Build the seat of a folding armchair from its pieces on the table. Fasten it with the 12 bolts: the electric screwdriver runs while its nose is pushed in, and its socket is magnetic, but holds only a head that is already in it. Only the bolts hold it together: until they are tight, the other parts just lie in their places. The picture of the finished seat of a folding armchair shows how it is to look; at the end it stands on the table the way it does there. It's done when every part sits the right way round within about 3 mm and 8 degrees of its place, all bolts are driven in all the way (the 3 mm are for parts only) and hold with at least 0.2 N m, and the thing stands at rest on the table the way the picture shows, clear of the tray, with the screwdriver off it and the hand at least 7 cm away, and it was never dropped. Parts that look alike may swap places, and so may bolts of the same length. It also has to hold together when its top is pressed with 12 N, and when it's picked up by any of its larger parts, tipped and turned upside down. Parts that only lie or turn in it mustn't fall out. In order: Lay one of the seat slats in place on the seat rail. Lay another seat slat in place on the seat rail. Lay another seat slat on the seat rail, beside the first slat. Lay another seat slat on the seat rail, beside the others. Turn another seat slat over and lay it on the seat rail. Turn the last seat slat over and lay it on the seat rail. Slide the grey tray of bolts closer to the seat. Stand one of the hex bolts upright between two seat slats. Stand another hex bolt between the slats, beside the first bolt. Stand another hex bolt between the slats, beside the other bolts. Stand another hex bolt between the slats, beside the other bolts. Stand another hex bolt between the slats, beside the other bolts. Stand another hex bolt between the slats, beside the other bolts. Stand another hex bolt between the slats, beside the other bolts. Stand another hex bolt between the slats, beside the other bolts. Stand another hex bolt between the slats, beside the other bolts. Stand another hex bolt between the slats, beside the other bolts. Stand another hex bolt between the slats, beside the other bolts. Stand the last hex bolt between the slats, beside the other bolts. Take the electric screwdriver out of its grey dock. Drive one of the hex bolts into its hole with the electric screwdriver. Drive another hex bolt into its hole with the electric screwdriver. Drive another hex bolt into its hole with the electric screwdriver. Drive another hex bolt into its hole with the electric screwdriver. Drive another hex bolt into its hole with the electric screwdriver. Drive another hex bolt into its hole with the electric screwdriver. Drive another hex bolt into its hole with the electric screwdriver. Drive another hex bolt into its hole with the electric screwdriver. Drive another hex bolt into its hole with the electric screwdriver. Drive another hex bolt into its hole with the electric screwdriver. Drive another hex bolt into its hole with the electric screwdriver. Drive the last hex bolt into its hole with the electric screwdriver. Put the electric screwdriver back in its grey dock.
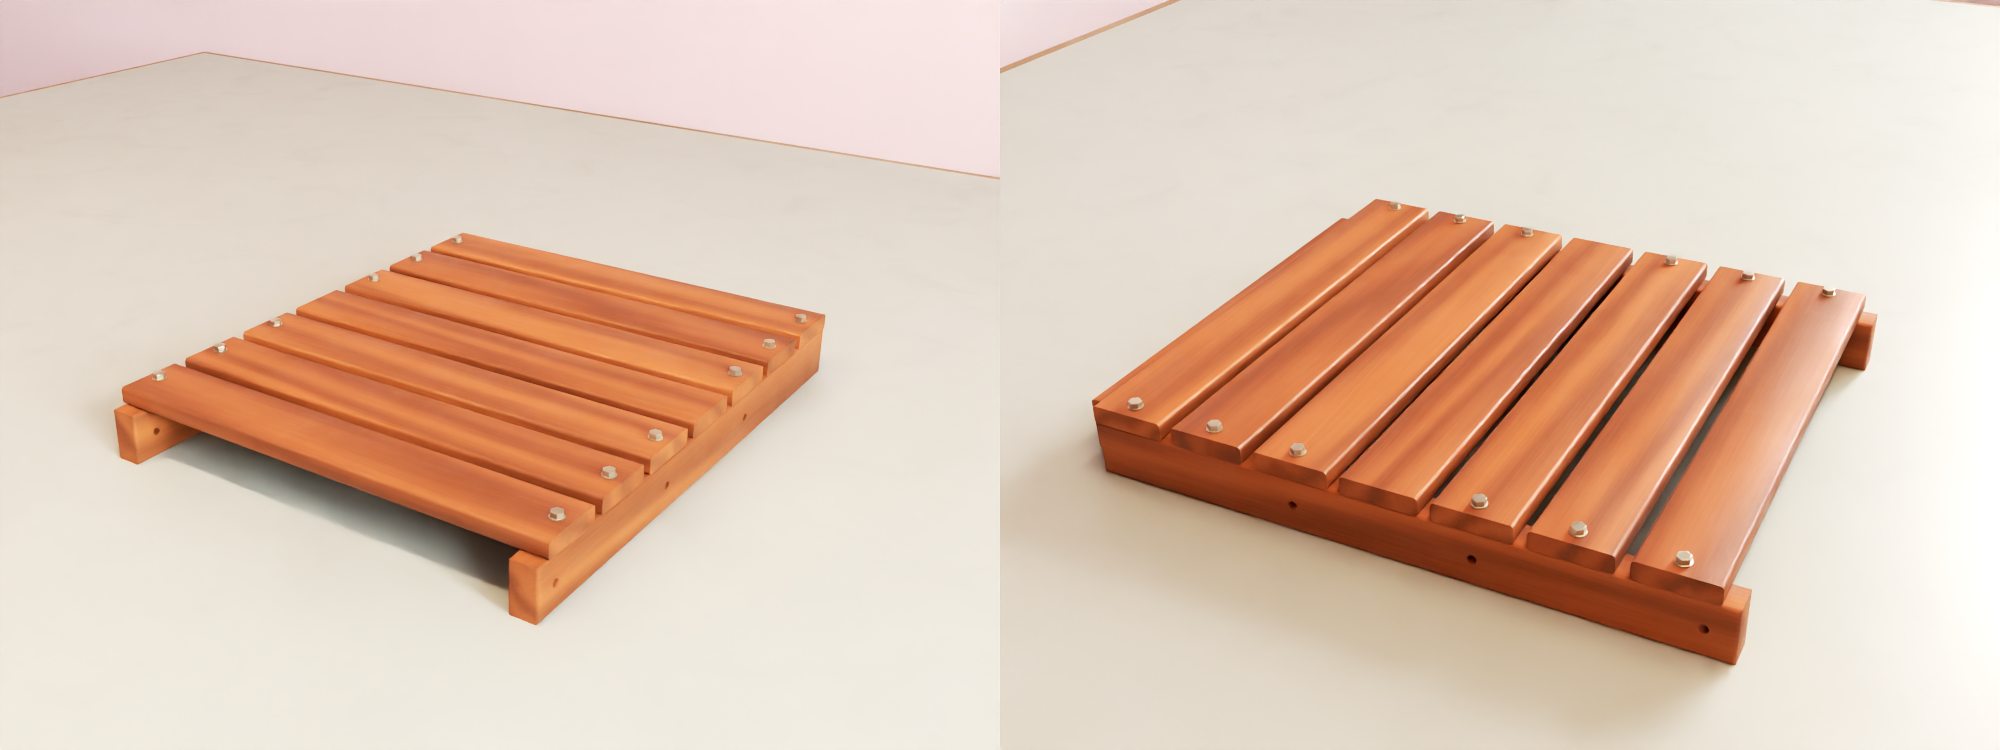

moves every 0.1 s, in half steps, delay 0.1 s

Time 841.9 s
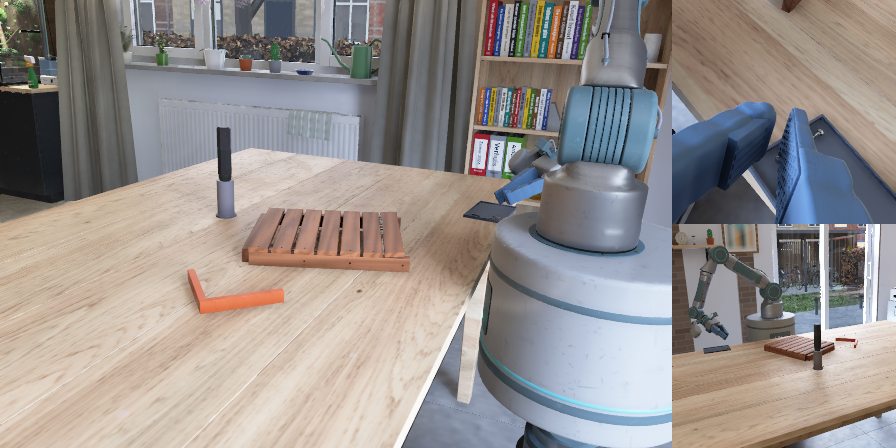C518 R597588566417553483479500598008e634471538

R500522500
R500512500
R500504500
hold
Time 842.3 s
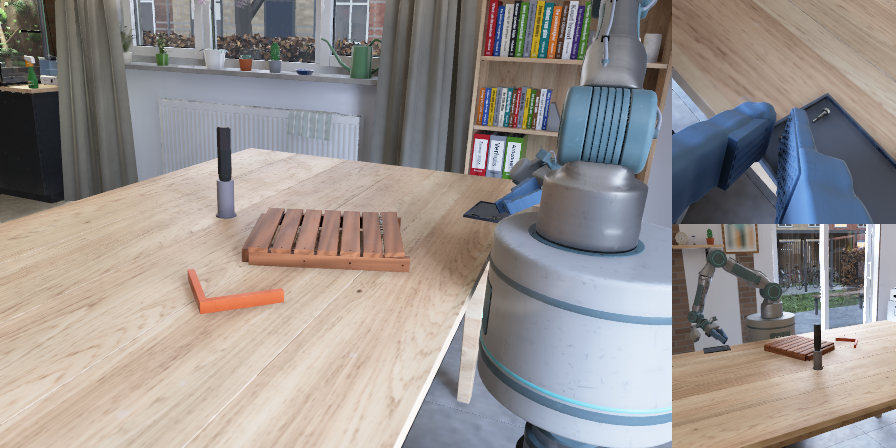C518 R598593567417553483479500598008e635473539

hold
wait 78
R501500498
R499502496
R499502496500502500500
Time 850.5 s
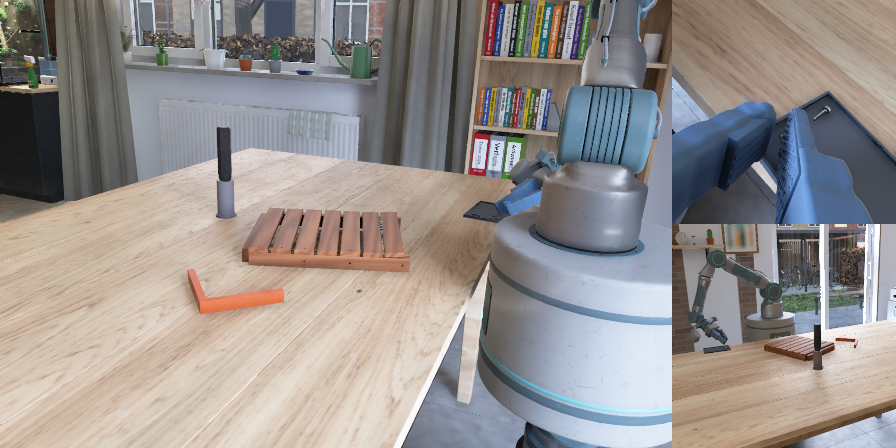C518 R597593567417553483479500598008e635474540

R501502498
R501502498
R501504498
R499504498
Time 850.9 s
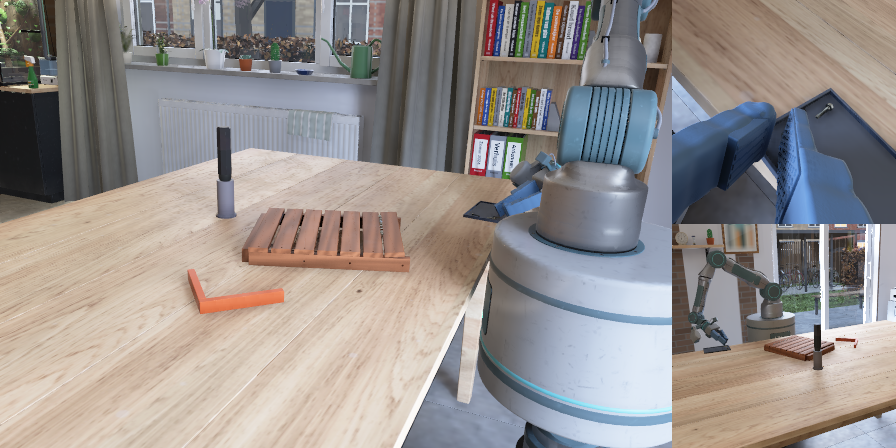C518 R598595566417553483480500598008e635474540

R499502498
R499502498
R501504496
R501504498
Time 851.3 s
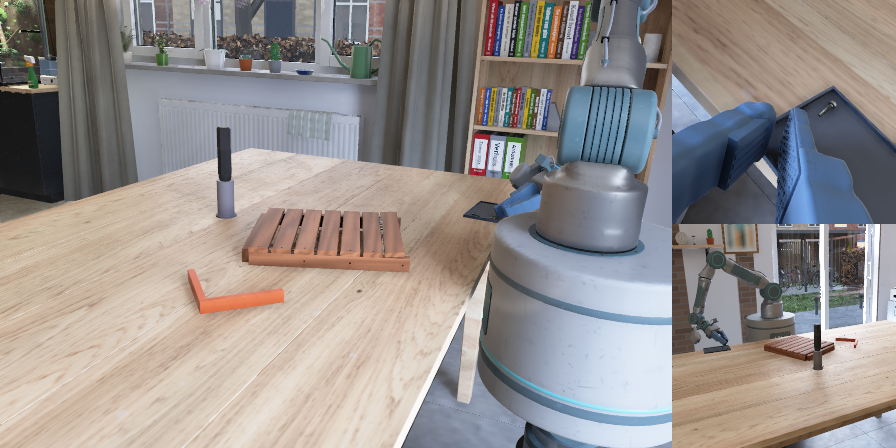C518 R597596566417553483480500598008e635475540

R500502500
R501498498
hold
hold
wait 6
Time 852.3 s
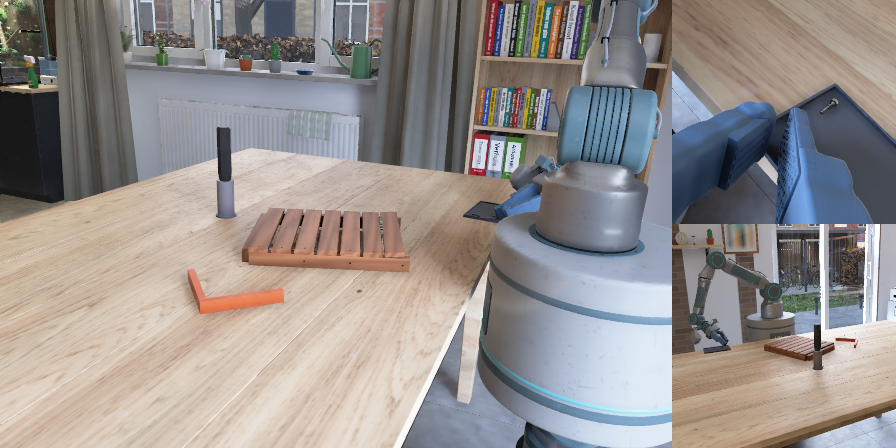C518 R598596566417553483480500598008e636475541

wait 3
R500496500
hold
R498496501500504500500
R496496505500514500500
R496496507500524500500
